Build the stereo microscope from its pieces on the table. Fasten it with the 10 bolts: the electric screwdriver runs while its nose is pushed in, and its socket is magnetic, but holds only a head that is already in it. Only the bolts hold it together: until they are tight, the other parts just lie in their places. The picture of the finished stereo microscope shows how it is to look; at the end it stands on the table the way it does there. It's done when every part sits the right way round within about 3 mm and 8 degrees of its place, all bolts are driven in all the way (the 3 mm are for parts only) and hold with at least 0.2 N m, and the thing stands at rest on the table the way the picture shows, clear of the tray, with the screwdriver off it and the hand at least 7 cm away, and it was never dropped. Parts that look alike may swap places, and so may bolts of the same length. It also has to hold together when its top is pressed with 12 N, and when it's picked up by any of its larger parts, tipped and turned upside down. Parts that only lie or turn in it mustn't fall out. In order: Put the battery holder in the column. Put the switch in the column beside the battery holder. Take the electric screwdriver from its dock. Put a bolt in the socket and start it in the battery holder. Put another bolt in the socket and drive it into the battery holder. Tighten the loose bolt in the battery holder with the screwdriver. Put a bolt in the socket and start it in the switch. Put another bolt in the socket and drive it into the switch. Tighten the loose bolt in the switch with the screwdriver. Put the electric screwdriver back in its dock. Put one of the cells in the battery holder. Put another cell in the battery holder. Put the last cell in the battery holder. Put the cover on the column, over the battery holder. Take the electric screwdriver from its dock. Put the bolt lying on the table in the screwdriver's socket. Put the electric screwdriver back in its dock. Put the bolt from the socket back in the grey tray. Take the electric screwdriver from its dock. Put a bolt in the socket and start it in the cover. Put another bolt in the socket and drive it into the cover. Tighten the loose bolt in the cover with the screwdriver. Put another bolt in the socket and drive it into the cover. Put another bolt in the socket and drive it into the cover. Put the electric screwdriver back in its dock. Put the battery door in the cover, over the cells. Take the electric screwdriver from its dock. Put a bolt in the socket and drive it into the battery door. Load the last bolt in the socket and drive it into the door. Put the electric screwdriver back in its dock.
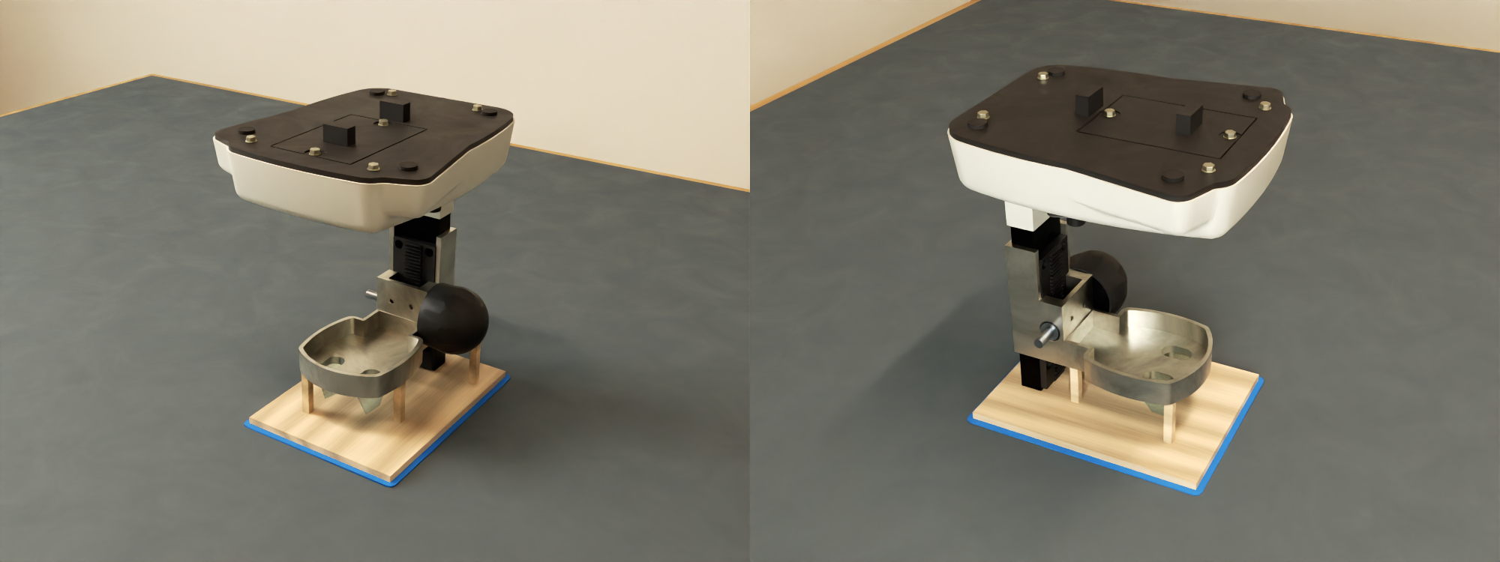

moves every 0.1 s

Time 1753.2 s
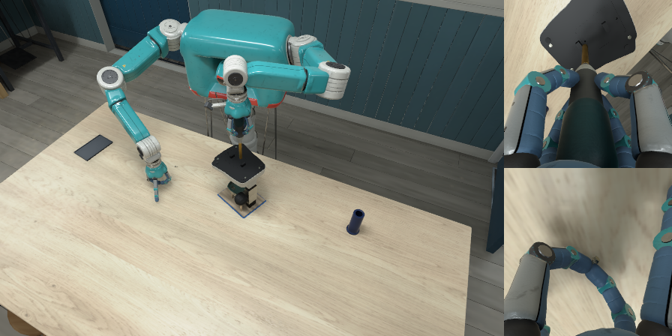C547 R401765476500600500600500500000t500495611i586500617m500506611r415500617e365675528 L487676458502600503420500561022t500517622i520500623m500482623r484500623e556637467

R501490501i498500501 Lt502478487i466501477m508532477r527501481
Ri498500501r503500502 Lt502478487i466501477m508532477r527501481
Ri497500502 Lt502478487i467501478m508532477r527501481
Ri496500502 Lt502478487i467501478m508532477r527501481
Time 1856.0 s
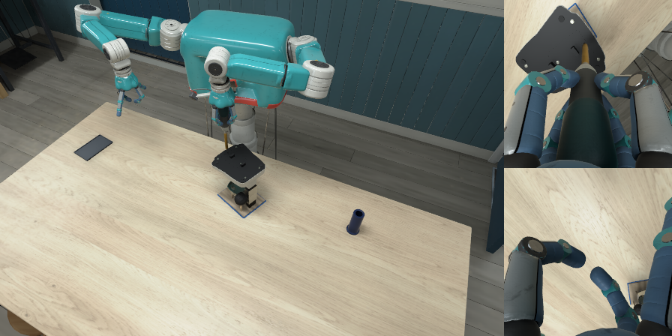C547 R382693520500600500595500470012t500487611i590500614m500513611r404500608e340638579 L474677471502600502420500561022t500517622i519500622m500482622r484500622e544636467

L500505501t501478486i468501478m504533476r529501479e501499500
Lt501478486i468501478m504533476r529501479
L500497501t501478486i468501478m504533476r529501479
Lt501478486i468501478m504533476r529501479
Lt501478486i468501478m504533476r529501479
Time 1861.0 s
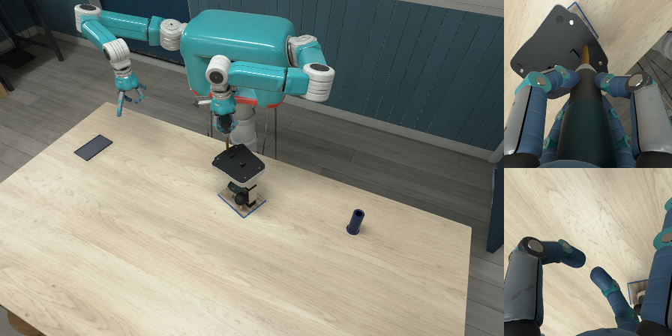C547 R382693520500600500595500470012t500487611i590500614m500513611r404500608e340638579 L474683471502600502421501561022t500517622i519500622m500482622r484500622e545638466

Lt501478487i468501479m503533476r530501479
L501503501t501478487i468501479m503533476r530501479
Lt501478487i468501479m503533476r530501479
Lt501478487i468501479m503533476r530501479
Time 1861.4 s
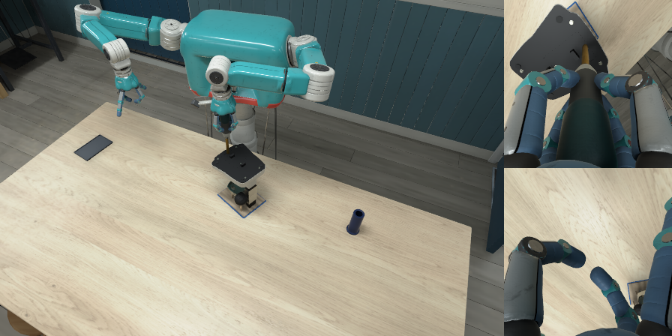C547 R382693520500600500595500470012t500487611i590500614m500513611r404500608e340638579 L474684471503600502421501561022t500517622i519500622m500482622r485500622e545639466

L500503500t501478487i468501479m503533476r530501479
L500504500t501478487i468501479m503533476r530501479
Lt501478487i468501479m503533476r530501479
L501503501t501478487i468501479m503533476r530501479
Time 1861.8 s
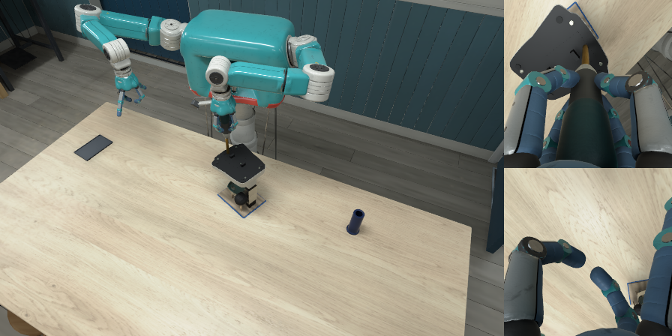C547 R382693520500600500595500470012t500487611i590500614m500513611r404500608e340638579 L474684471503600502421501561022t500517622i519500622m500482622r484500622e545639466

Lt501478487i468501479m503533476r530501479
Lt501478487i468501479m503533476r530501479
L501504501t501478487i468501479m503533476r530501479
Lt501478487i468501479m503533476r530501479
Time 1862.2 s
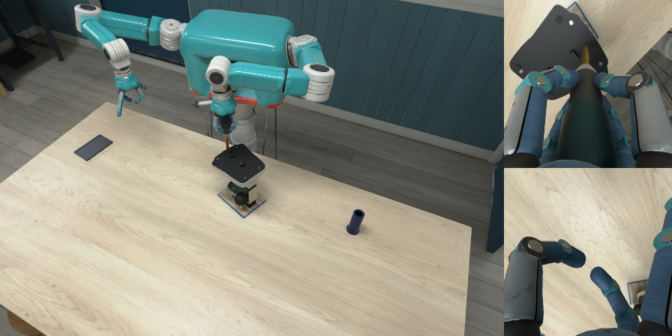C547 R382693520500600500595500470012t500487611i590500614m500513611r404500608e340638579 L474684471502600502421501561022t500517622i519500622m500482622r485500622e545639466

Lt501478487i468501479m503533476r530501479
Lt501478487i468501479m503533476r530501479
Lt501478487i468501479m503533476r530501479
Lt501478487i468501479m503533476r530501479
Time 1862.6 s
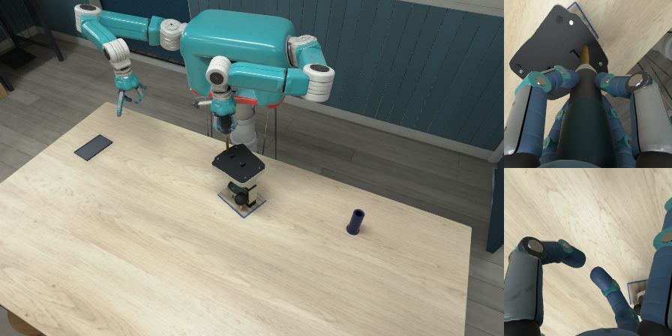C547 R382693520500600500595500470012t500487611i590500614m500513611r404500608e340638579 L474684471502600502421501561022t500517622i519500622m500482622r485500622e545639466

Lt501478487i468501479m503533476r530501479
L500504500t501478487i468501479m503533476r530501479
Lt501478487i468501479m503533476r530501479
Lt501478487i469501479m503533476r530501479
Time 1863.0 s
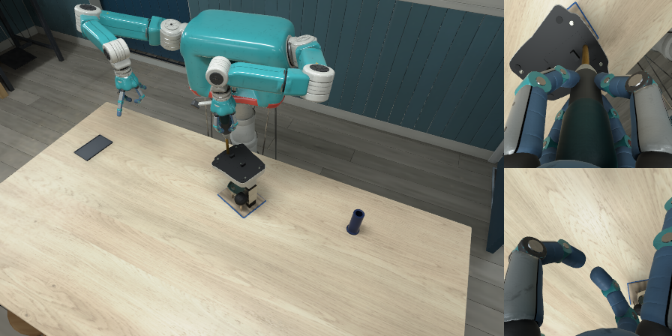C547 R382693520500600500595500470012t500487611i590500614m500513611r404500608e340638579 L474684471503600502421501561022t500517622i519500622m500482622r485500622e545639466

R500499500 Lt501478487i469501479m503533476r530501479
Lt501478487i469501479m503533476r530501479
Lt501478487i469501480m503533477r530501479
L501504501t501478487i469501480m503533477r530501479
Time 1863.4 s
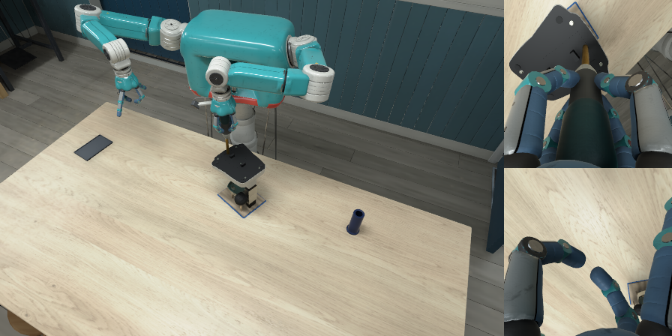C547 R382693520500600500595500470012t500487611i590500614m500513611r404500608e340638579 L474684471503600502421501561022t500517622i519500622m500482622r484500622e545639466

Lt501478487i469501480m503533477r530501479
Lt501478487i469501480m503533477r530501479
Lt501478487i469501480m503533477r530501479
Lt501478487i469501480m503533477r530501479
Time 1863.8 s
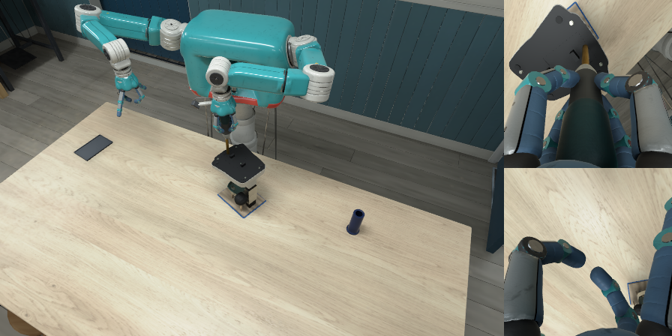C547 R382693520500600500595500470012t500487611i590500614m500513611r404500608e340638579 L474684471502600502421501561022t500517622i519500622m500482622r485500622e545639466

Lt501478487i469501480m503533477r530501479
Li469501479m503533476r530501478
Li469501479m503533476r530501478
L500504501t501478487i469501480m503533476r530501479
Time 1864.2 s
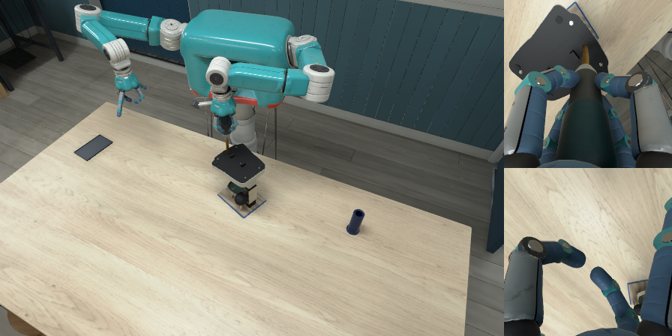C547 R382693520500600500595500470012t500487611i590500614m500513611r404500608e340638579 L474685471502600502421501561022t500517622i519500622m500482622r485500622e545639466

Lt501478487i469501480m503533476r530501479
Lt501478487i469501480m503533476r530501479
Lt501478486i469501480m503533476r530501479
Li469501480m503533476r529501479
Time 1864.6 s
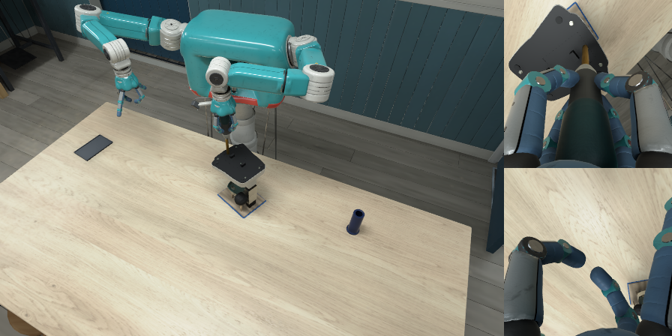C547 R382693520500600500595500470012t500487611i590500614m500513611r404500608e340638579 L474685471502600502420501560022t500517622i520500622m500482622r485500622e545639466

Li468501479m503533476r530501479
L501504501i468501479m503533476r530501479
Li468501479m503533476r530501479
Li469501480m503533476r529501479
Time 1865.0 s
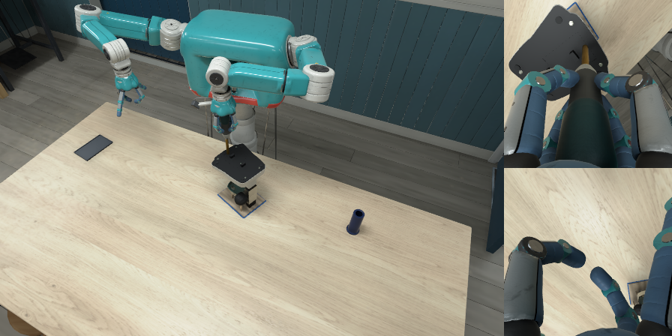C547 R382693520500600500595500470012t500487611i590500614m500513611r404500608e340638579 L474685471502600502420501561022t500517622i520500622m500482622r485500622e545639466

Li469501480m503533476r529501479
Lt501478487i469501480m503533477r529501480
Lt501478487i468501480m503533477r529501480
Lt501478487i468501480m503533477r529501480
Lt501478487i468501480m503533477r529501480e497527496
Lt501478487i469501480m503533477r529501480
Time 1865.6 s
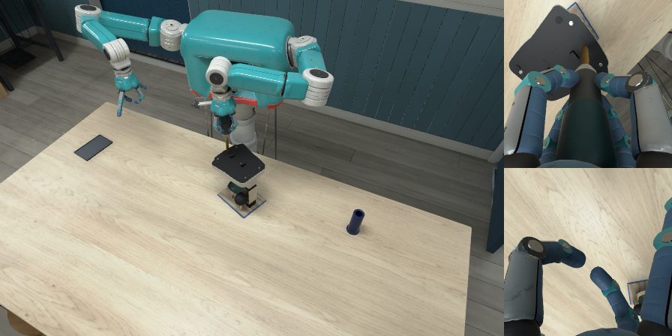C547 R382694520500600500595500470012t500487611i590500614m500513611r404500608e340638579 L474685472502600502421500561022t500517622i520500622m500482622r485500622e545643466

Lt501478487i469501480m503533477r529501480
Lt500478486i468500478m500532478r531500477
hold
hold
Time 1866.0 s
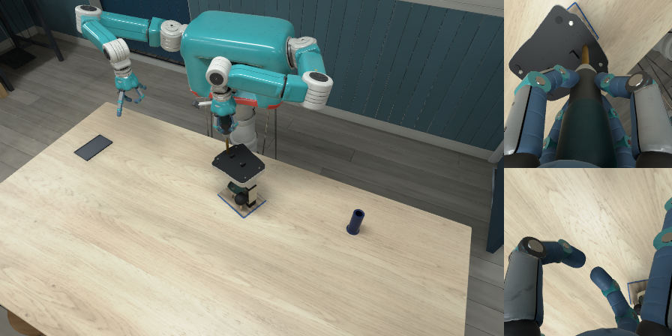C547 R382693520500600500595500470012t500487611i590500614m500513611r404500608e340639579 L474685471502600502421501561022t500517622i520500622m500482622r485500622e544645465

hold
hold
hold
hold
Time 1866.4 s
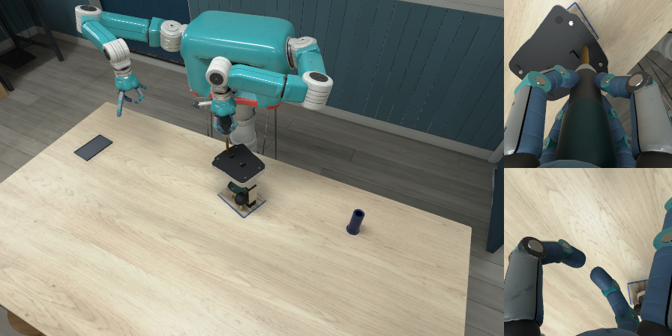C547 R382693520500600500595500470012t500487611i590500614m500513611r404500608e340639579 L474685471502600502421501561022t500517622i520500622m500482622r485500622e544645465

hold
Li468500479
hold
hold
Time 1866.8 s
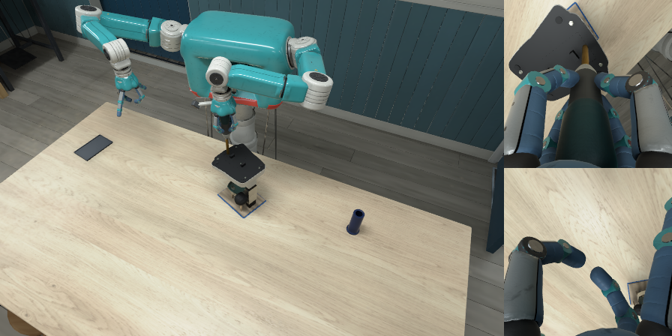C547 R382693520500600500595500470012t500487611i590500614m500513611r404500608e340639579 L474685471502600502421501561022t500517622i520500622m500482622r485500622e544645465

hold
hold
hold
hold
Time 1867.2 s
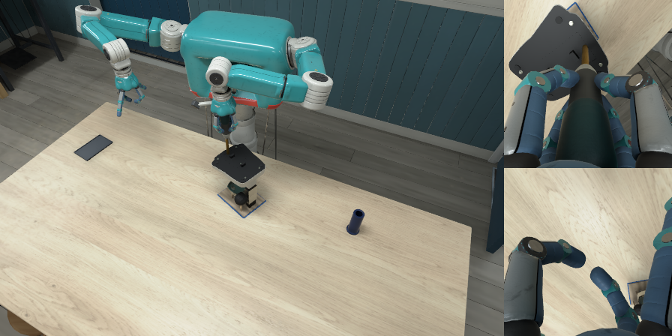C547 R382693520500600500595500470012t500487611i590500614m500513611r404500608e340639579 L474685471502600502421501561022t500517622i520500622m500482622r485500622e544645465

hold
hold
hold
hold
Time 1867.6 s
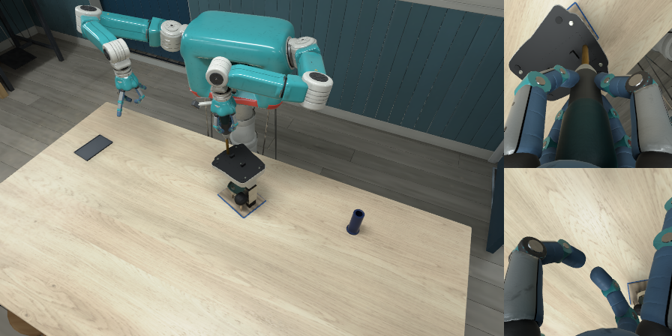C547 R382693520500600500595500470012t500487611i590500614m500513611r404500608e340639579 L474685471502600502421501561022t500517622i520500622m500482622r485500622e544645465

hold
hold
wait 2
L501503500
L501501500e501497500
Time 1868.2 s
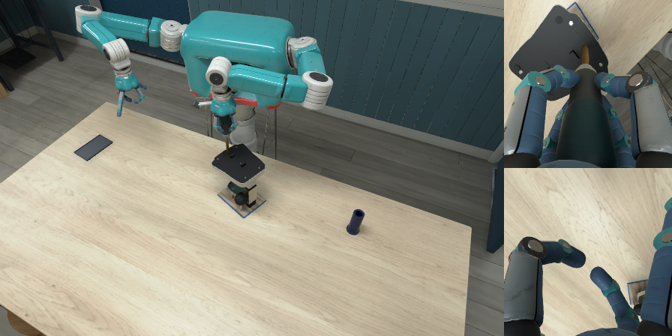C547 R382693520500600500595500470012t500487611i590500614m500513611r404500608e340639579 L474685471502600502421501561022t500517622i520500622m500482622r485500622e544645465

L501495500e502488502
L503488499
L510482496
L521474491e521482504
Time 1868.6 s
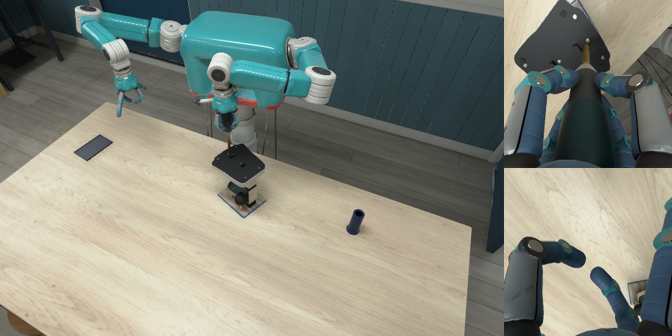C547 R382693520500600500595500470012t500487611i590500614m500513611r404500608e340639579 L477679470503600503421501561022t500517622i520500622m500482622r485500622e546641466

L532475487499500501500e533477507
L538478482
L541481479499500501500
L542483478498500501500
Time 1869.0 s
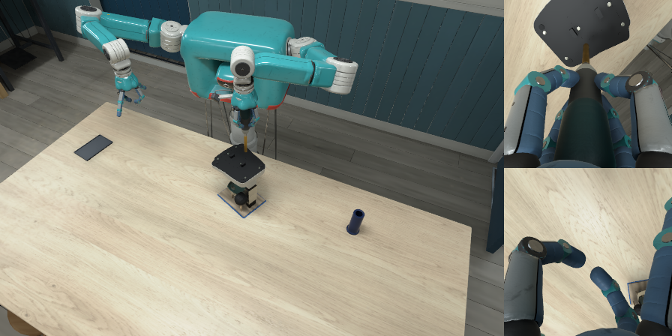C547 R382693520500600500595500470012t500487611i590500614m500513611r404500608e340639579 L492672463501600501421500561022t500517622i520500622m500482622r485500622e562634469

L535484482e532495509
L525487488
L513491494
L505495498
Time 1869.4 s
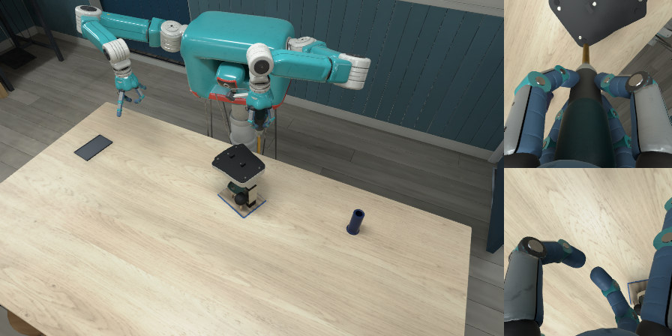C547 R382693520500600500595500470012t500487611i590500614m500513611r404500608e340639579 L503667456501600500421501561022t500517622i520500622m500482622r485500622e571633472

L501497500
hold
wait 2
L500498501499500501500
hold
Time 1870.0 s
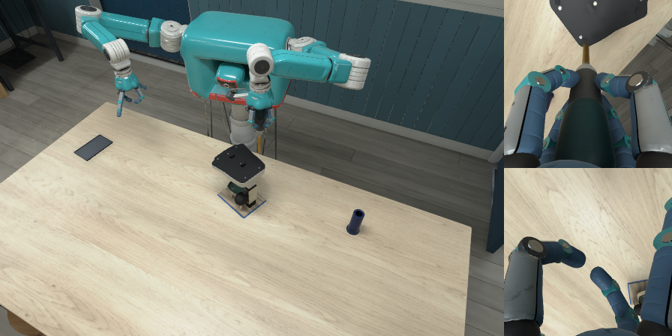C547 R382693520500600500595500470012t500487611i590500614m500513611r404500608e340639579 L503668456500600500421501561022t500517622i520500622m500482622r485500622e572633472

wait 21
Lm500533477
Lt500478487
hold
hold
hold
hold
hold
L505498498
